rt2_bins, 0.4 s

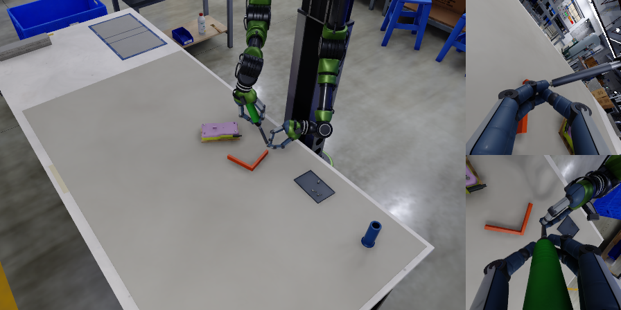R 474 220 989, -21 38 -90, -65 64 42, 14, tips 0 -16 145, 12 15 146, -12 16 146. L 434 272 864, 94 -14 -31, 11 -73 67, 0, tips 0 1 143, 12 0 145, -12 -1 144. Base. Camera 1246 1074 1995, -42 -55 -73, -79 61 0

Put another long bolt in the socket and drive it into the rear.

0 126 127 128 113 148 70 255 128 128 128 128 128 128 128 128 128 128 128 128 128 128 128 255 128 128 128 128 128 128 128 128 128 128 128 128
